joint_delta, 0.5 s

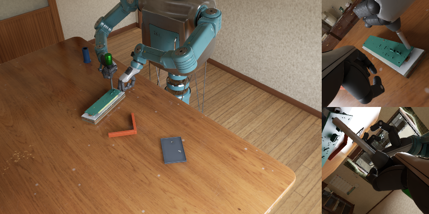R joints 25 49 -43 116 -35 10 -7, 508 -99 168, 94 34 1, -34 94 5, 0, tips 35 64 103, 20 38 67, 5 38 67. L joints 90 14 -106 115 36 -82 100, 440 -12 72, 1 0 -100, -98 17 -1, 2, tips 18 -35 106, 18 -60 108, 6 -43 74. Torso joints 257. Base. Camera 1345 928 1044, -60 -48 -64, -62 79 -1

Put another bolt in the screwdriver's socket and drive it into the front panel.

R492494506494498506493500t499501499i502509489m500508492 L500500500500501500500501t500500500i500500500m500500500
